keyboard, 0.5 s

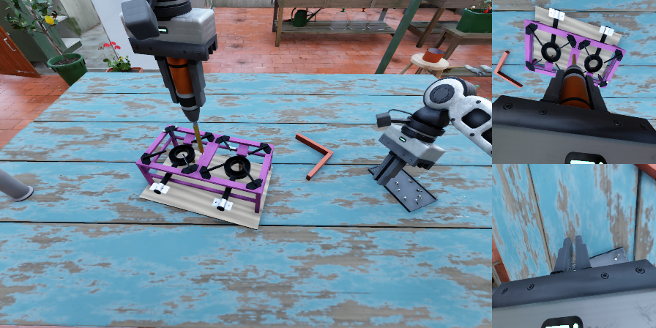R 337 403 292, -26 93 -26, -8 25 96, 7. L -100 189 313, 0 100 0, -97 0 23, 34. Base. Head 0 50. Camera 466, 0 76 64, 100 0 0

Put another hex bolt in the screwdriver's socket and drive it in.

R> d109 f11 w2 i10 e6 l30 L> a108 f3 w18 x10
